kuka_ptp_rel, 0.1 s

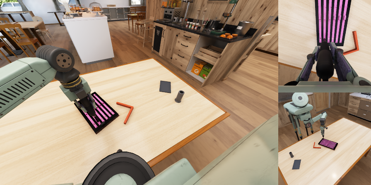R joints -77 107 68 122 63 98 -72, 584 69 179, 0 0 -100, 36 -93 0, 31. Torso joints 579. Base. Head -26 45. Camera 229 -36 551, 63 -31 -71, -44 -90 0

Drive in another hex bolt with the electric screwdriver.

GRIP(0.5)
